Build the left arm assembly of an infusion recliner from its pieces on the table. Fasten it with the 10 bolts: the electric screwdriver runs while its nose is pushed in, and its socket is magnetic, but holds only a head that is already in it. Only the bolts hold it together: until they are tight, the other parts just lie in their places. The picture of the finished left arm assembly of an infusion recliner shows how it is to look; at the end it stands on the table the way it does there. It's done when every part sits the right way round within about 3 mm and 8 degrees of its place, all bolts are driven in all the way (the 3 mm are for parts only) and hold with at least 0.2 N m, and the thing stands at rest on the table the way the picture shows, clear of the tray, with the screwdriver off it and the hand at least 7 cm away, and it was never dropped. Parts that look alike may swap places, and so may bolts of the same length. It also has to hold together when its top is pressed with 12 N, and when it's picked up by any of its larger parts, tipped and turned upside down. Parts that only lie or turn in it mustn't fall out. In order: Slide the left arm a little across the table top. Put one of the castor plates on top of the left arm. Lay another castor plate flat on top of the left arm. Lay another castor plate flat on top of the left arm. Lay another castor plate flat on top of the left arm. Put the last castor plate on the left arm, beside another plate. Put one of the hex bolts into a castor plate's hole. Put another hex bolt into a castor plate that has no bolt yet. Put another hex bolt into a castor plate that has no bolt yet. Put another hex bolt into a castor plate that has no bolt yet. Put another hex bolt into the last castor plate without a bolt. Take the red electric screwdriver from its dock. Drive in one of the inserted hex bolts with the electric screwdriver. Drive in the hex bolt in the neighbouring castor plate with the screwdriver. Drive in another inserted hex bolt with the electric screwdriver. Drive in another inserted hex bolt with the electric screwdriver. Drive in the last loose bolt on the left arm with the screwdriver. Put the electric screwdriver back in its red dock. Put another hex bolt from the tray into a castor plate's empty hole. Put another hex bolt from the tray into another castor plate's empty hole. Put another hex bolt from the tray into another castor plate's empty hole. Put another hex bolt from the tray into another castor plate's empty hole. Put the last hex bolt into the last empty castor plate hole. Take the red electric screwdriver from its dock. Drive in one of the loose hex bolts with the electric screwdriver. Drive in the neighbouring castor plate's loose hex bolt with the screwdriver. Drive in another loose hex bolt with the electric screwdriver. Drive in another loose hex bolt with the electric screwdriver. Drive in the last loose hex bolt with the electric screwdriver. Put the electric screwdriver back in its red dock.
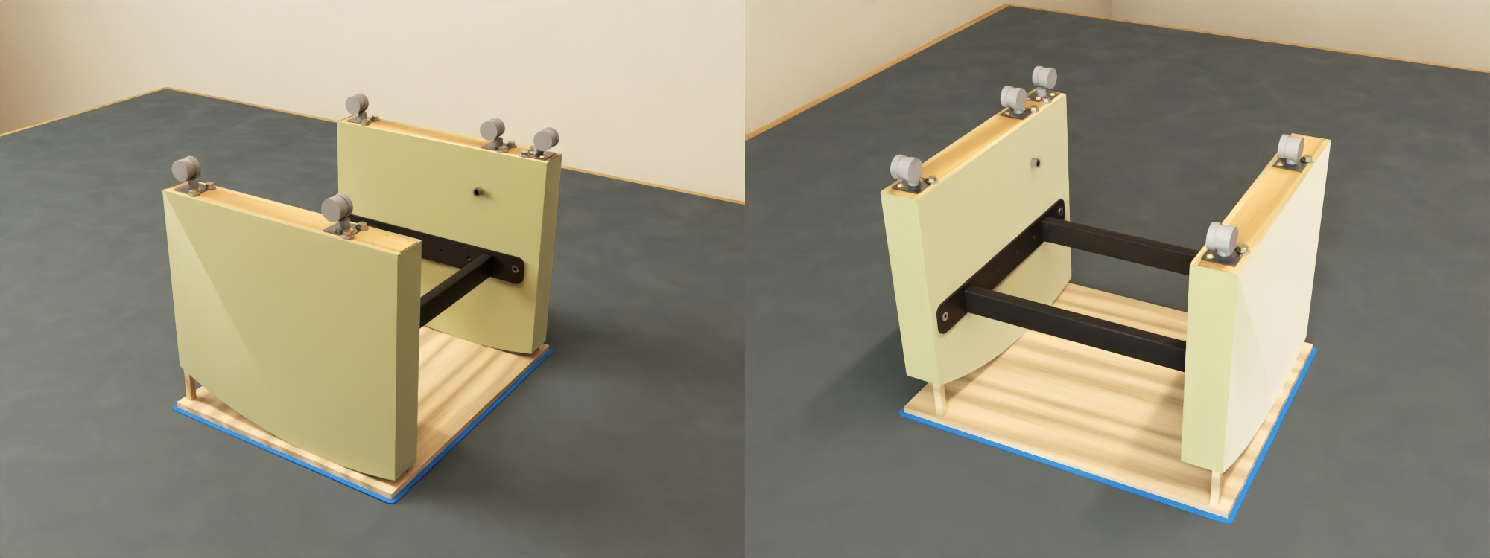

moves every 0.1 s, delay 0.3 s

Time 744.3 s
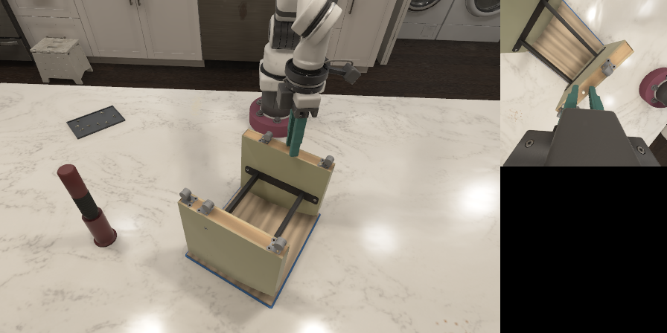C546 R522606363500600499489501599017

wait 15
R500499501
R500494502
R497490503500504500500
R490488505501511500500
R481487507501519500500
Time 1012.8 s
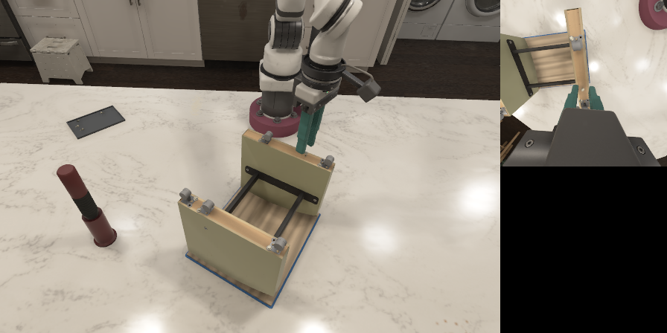C546 R527604361499600499568501573020

R499503500
R500502500
hold
hold
hold
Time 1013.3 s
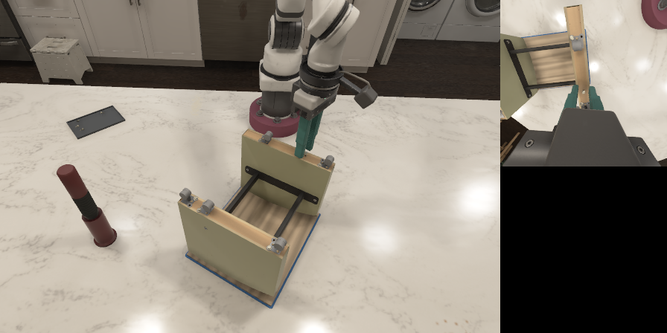C546 R527606361499600500568501573020

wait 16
R501500500500500500480
hold
hold
hold
hold
hold
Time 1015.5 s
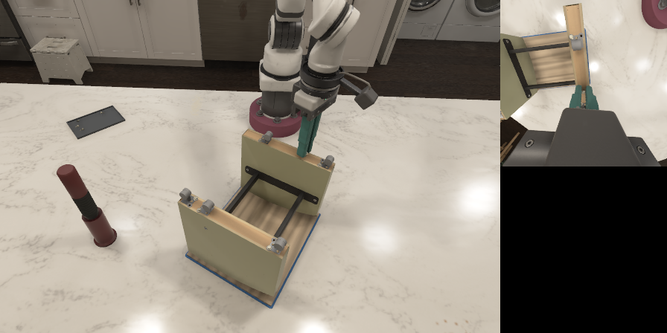C546 R527607361499600500568501573006

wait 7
R500497500
R501493500500501500500
R506491499501506500500
R515492496501514500500
R520496495500518500500
R519500495499517499500
R514503497500512499500
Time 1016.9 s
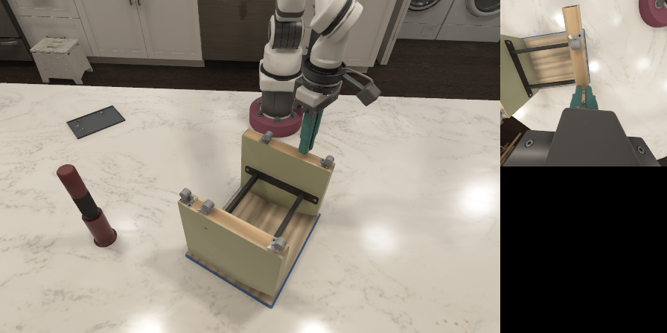C546 R528604361499600500571501570006

R507506499
R502507500
hold
R499501500499500500500
hold
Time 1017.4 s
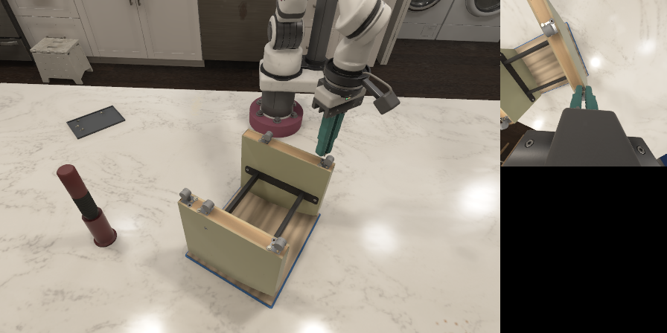C546 R536605359499600501586500551006

hold
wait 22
R500501500
R500502499
R500502499
hold
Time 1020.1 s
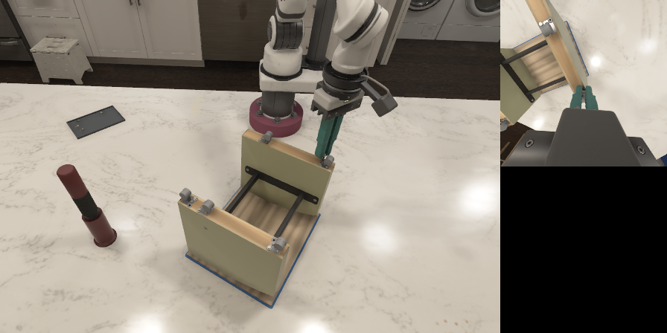C546 R536606359499600500586501551006

R499501500
R499502500
hold
hold
R501500500
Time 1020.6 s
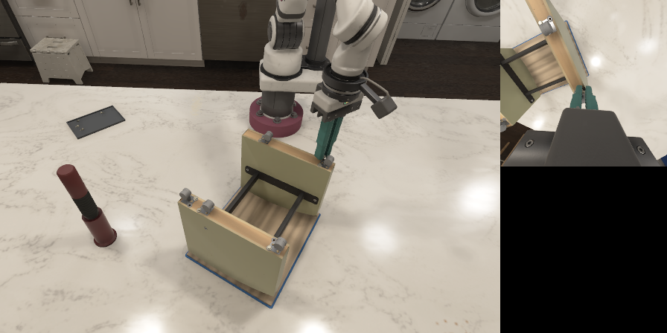C546 R536606359499600500586501551006

hold
R501500501
hold
R500500500
hold
